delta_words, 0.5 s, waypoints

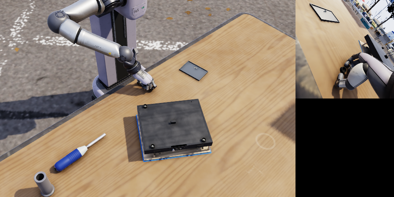R 5 1029 931, 0 100 9, 87 4 -48, 16, tips 14 19 90, 14 60 91, 5 37 63, -9 34 55. Base. Camera 1788, 1 77 64, 100 -1 0

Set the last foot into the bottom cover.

R down 1 tipaway 0 close 8t500505500i500493500m500500500r500500500 B500500500
